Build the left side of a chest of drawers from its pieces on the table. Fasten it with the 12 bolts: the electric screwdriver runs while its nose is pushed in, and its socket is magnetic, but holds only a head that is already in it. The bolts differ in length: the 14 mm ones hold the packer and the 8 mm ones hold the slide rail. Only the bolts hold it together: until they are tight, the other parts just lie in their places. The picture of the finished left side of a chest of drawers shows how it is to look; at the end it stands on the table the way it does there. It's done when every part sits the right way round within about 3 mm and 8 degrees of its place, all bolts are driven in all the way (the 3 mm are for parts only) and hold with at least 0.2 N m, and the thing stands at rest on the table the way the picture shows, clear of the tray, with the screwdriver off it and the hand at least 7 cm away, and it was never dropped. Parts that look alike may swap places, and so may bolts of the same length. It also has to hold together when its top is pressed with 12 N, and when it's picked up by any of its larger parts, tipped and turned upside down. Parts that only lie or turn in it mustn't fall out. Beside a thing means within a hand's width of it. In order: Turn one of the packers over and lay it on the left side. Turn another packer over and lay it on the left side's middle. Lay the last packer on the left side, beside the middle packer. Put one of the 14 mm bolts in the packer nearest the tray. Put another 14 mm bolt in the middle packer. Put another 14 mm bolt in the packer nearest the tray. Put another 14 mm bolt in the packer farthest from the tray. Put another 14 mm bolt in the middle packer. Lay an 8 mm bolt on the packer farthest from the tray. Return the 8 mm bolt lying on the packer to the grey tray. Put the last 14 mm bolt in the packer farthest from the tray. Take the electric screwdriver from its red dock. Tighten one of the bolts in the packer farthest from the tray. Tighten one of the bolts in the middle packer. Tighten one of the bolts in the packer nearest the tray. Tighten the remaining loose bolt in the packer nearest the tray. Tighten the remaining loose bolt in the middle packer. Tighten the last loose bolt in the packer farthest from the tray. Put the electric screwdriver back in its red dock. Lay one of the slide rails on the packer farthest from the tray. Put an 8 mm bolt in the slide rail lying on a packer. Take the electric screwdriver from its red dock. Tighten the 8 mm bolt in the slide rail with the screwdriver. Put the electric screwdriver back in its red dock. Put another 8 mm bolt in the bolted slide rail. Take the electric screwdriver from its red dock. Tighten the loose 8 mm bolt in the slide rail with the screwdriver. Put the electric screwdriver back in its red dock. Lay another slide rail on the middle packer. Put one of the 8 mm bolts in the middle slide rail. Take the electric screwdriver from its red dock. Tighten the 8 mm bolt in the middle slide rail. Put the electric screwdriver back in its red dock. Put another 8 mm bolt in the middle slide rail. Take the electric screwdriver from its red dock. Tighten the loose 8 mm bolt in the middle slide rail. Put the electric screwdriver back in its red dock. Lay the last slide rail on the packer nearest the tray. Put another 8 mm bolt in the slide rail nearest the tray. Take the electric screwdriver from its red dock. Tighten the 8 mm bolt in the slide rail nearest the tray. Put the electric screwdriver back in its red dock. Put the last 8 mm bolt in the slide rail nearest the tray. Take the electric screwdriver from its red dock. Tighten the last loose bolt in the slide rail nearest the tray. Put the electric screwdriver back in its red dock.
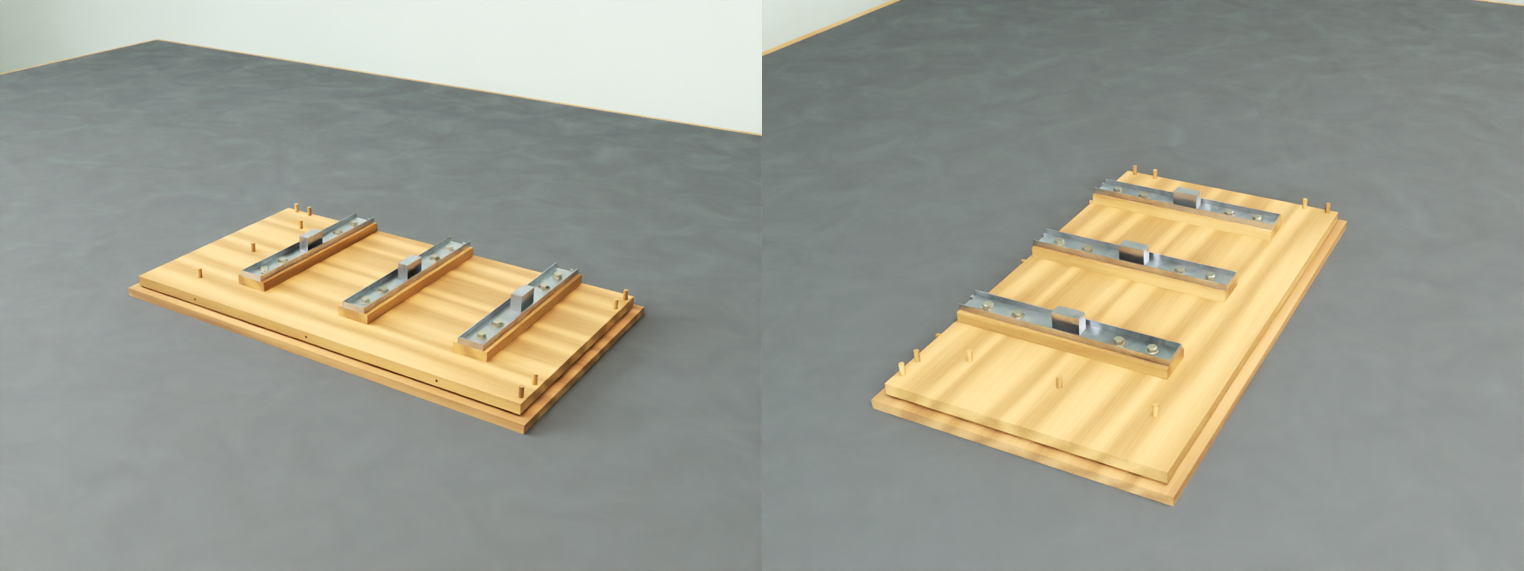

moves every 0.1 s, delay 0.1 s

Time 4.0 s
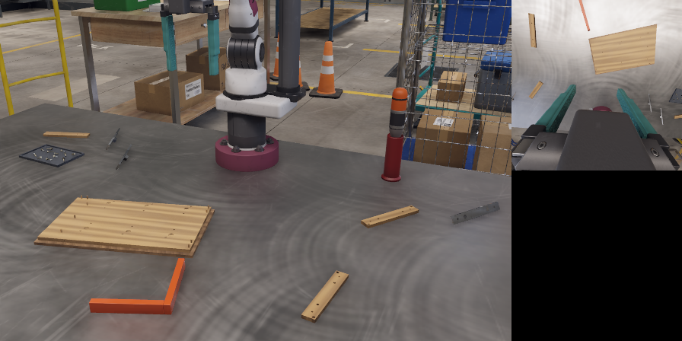C524 R472560493500600500409501542080

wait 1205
R500496500
R500487499
R506483496
R516487489
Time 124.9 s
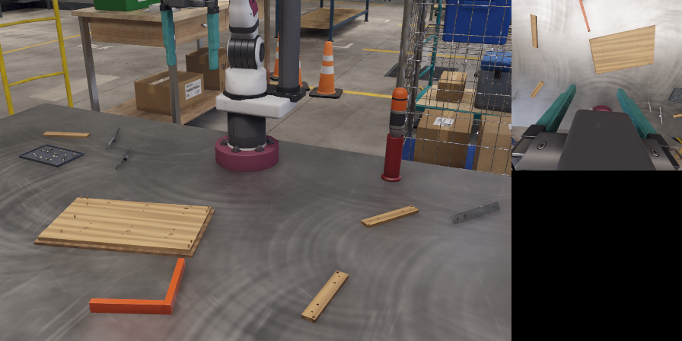C524 R473556492500600499409501542080

R525498482499501501460
R532513476498501501460
R535525474497501501460
R533533476497501501500
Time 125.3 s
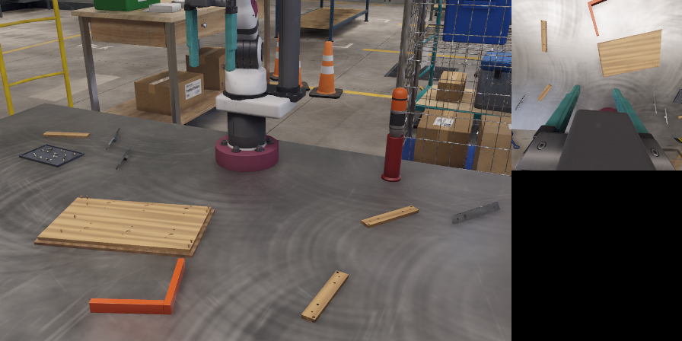C524 R485560483498600498410499543049

R532535477497501500500
R531535477497502500500
R531534477496502501500
R532534476496502501500
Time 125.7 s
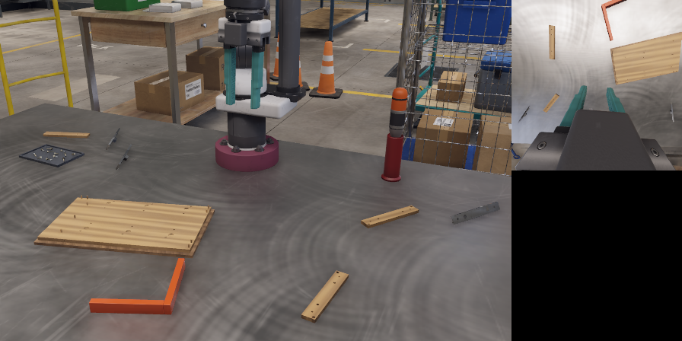C524 R501577472495600494411498546038

R533534477496501500500
R532534478496501500500
R531535478496502501500
R530536477495502501500
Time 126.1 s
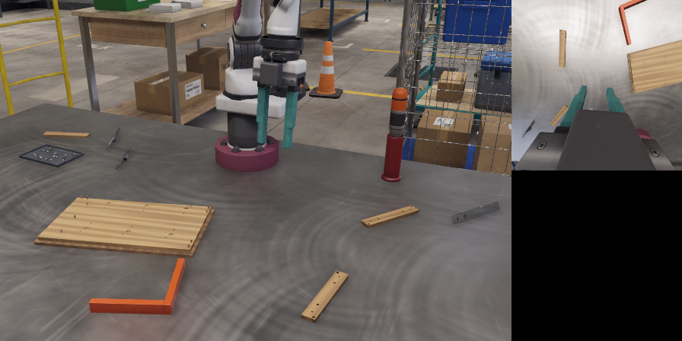C524 R514592462493599490412498548038

R529538476495501500500
R528539476496501500500
R529539476496501500500
R530538477496501500500
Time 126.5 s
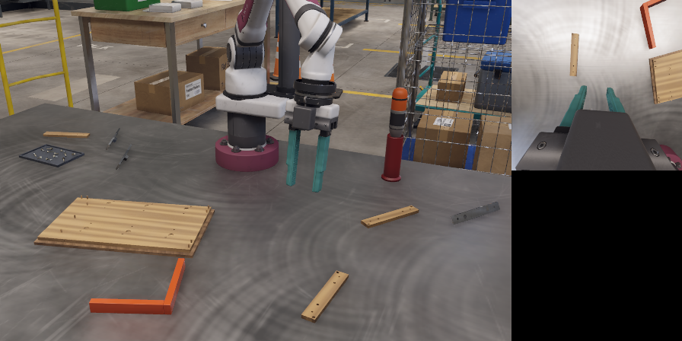C524 R526608452491599486413499550038

R529540478496501500500
R526542480497501501500
R520542483497501500500
R514540488
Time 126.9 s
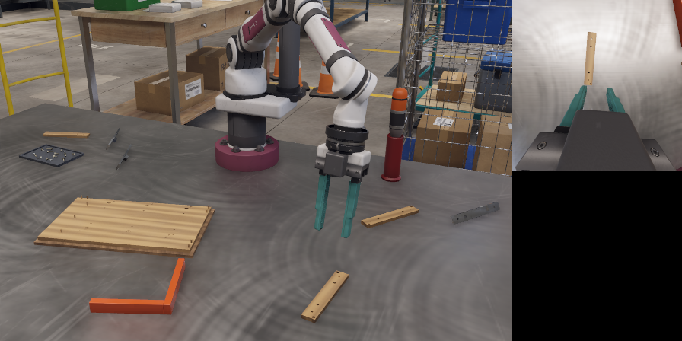C524 R535624445489598484414499552038

R508533493498500499500
R504522497
R502513499
R501507500499500500500
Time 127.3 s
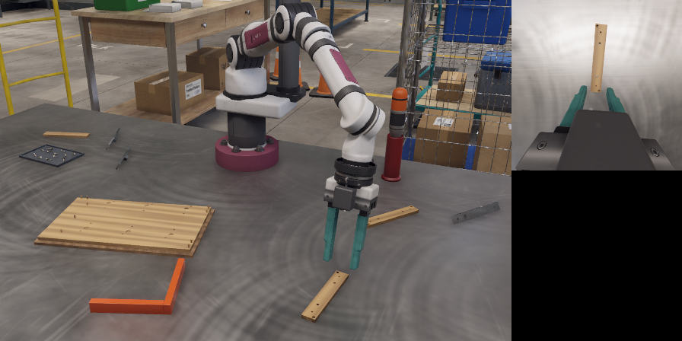C524 R538634443490598483414500552038

R500504501
hold
hold
hold
hold
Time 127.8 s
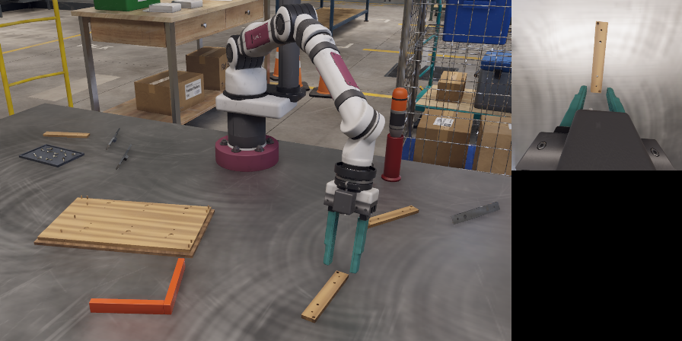C524 R538635443489598482414500552038

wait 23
R500502500
R500507500
R500510500
R500509500
R501506500
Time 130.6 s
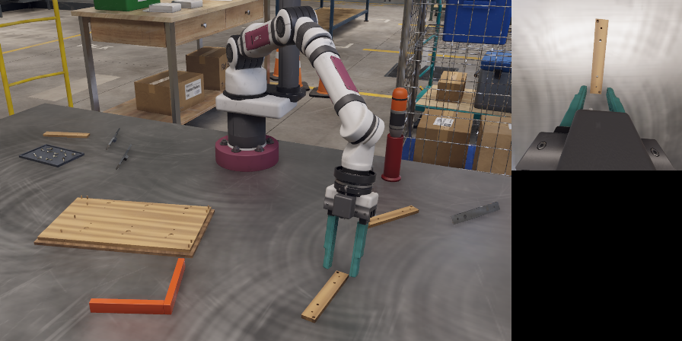C524 R538638443489598482415500552038

R501504500
R500502500
R499502500
hold
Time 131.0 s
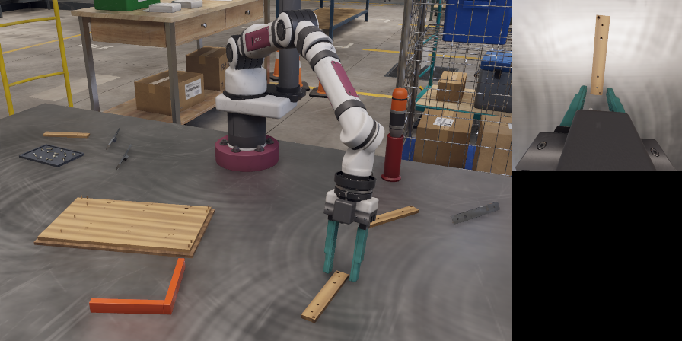C524 R538640443489598482414500552038

hold
R500500500500500500496
hold
R500500500500500500496
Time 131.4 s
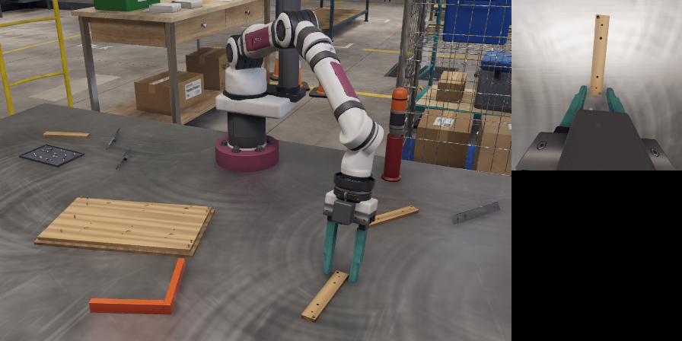C524 R538640443490598482414500552034

R500500500500500500496
hold
R500500500500500500496
hold
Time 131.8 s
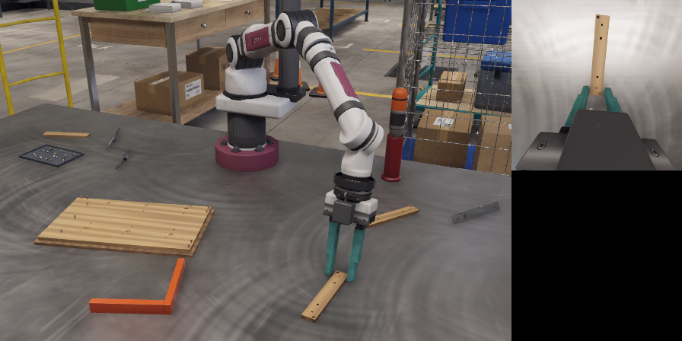C524 R538640443490598482414500552026

R500500500500500500496
hold
R500500500500500500496
hold
R500500500500500500496
R500500500500500500505
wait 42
R500499500
R501491500
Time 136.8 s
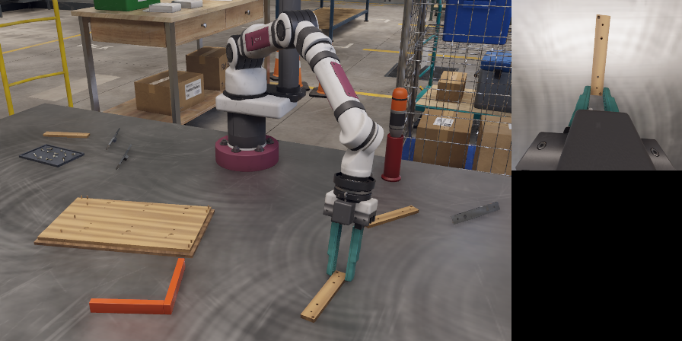C524 R538640443490598482414500552023

R501481500
R501471499498503496500
R500465498496507490500
R500467497494512483500
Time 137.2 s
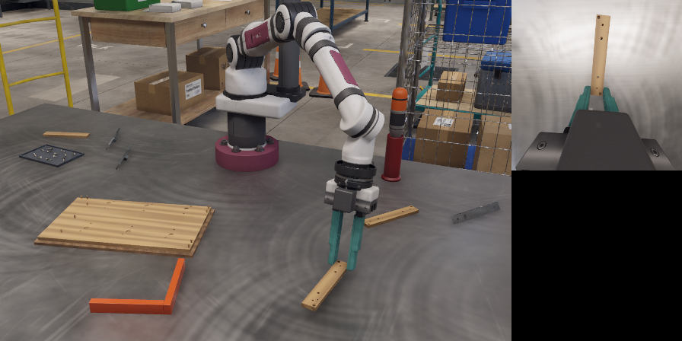C524 R538630443493598480416506554023

R500471496493516476500
R498474495494517473500
R496477495496517473500
R495480496497516474500
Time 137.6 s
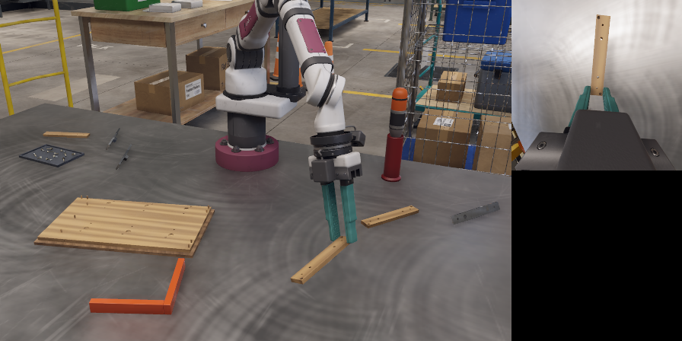C524 R537617441525591468443540571023

R493482497498514474500
R492483496500513473500
R491483494502513471500
R490483493503513469500
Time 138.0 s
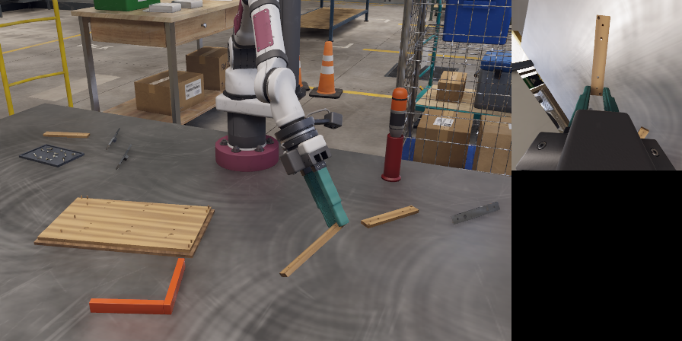C524 R534610440548579460473556579023

R489483493504512468500
R489483493505511467500
R488483493507509467500
R487485494508507466500
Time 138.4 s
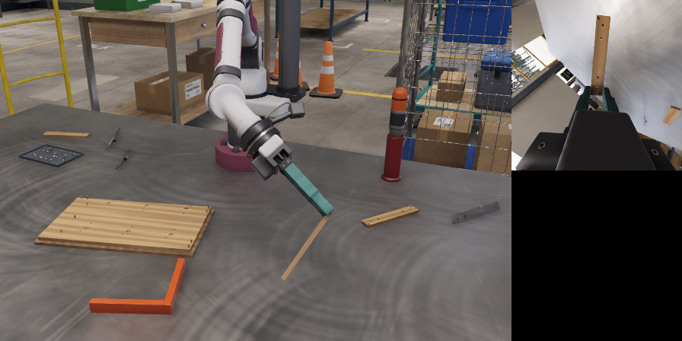C524 R529603437572553454514553584023

R486488494509505466500
R484494494510502467500
R483500495511500467500
R487508498511499469500
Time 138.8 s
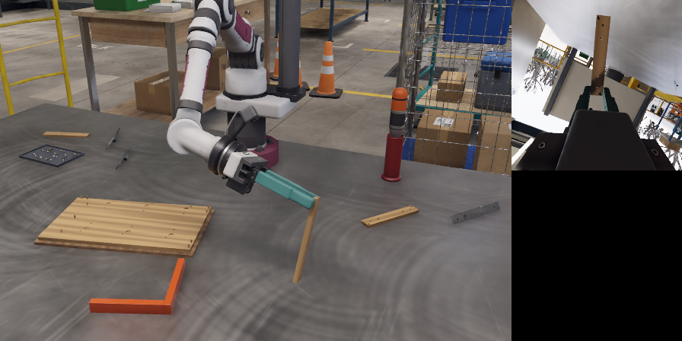C524 R521599434588516456541522589023

R494516501510498474500
R499517502507498482500
R500514501504499491500
R501510501502499496500
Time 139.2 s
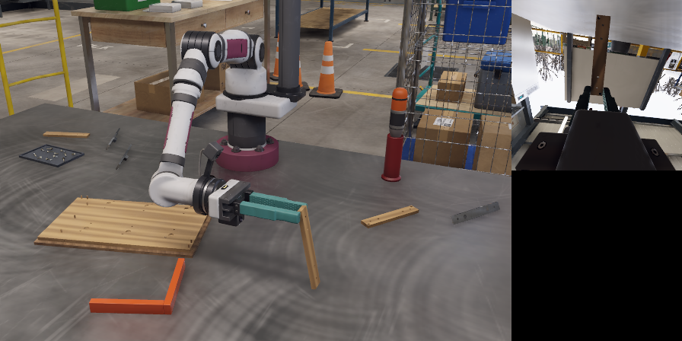C524 R520605434591495458542502591023

R501507500
hold
hold
hold
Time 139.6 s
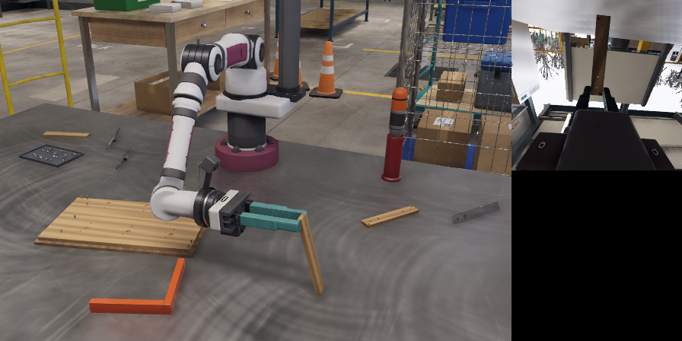C524 R520607434591494459541500591023

hold
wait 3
R499501501
R494503503
R487505505
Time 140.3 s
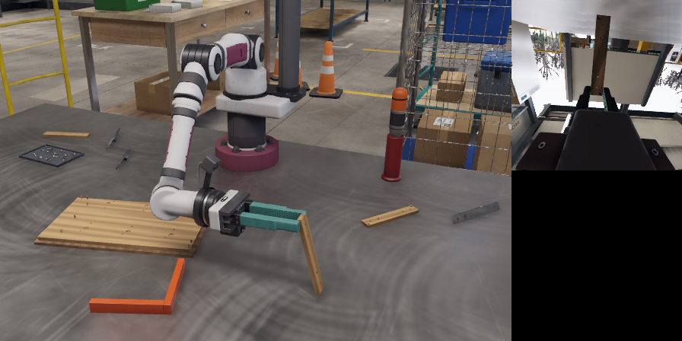C524 R519607435591494459541500591023

R482505507
R480505509
R479505510501500502500
R479506509502500504500
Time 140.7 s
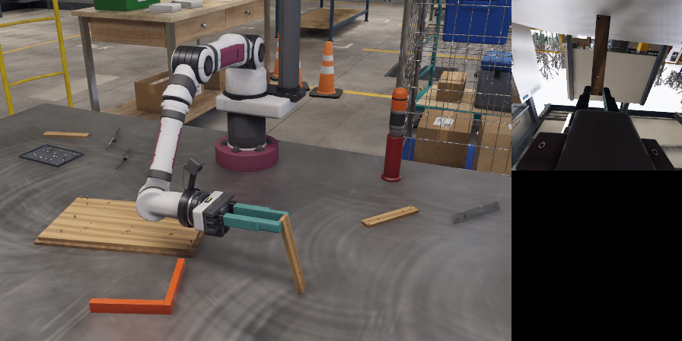C524 R509610439591496458542500591023

R480507508504499509500
R480509508506499515500
R481510508507500517500
R483511509508500517500
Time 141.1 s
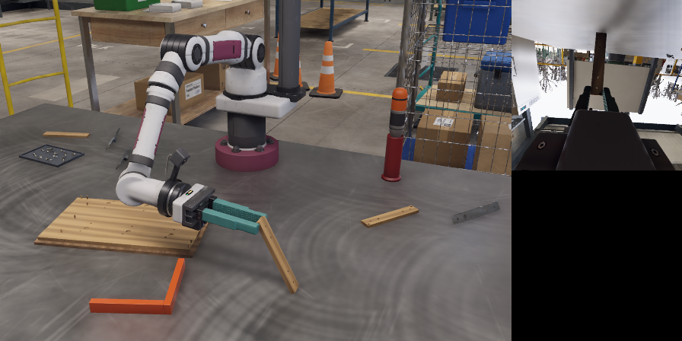C524 R501614443589519459541501591023

R483513509508500518500
R484514509508500518500
R485515507508500518500
R487515505508500517500
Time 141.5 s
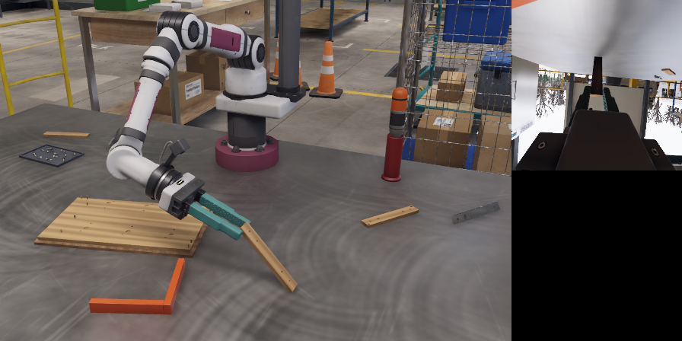C524 R494620446581546463541501591023

R488515505508500517500
R488516505508500518500
R489516505508499518500
R490515505508500518500
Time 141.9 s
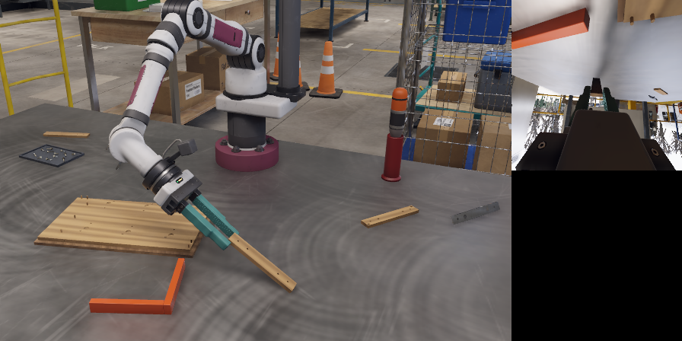C524 R489626448569566469541501591023

R491516504508500518500
R492516504508500518500
R493515503508500518500
R494514503508500518500
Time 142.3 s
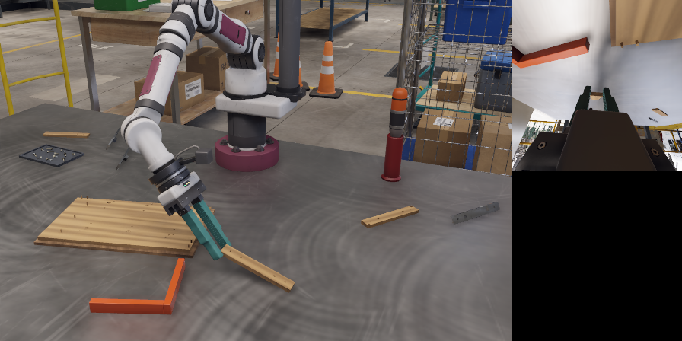C524 R486633450549584478541500591023

R495514503508500518500
R496514502507500517500
R496512502507500517500
R496509501507500517500
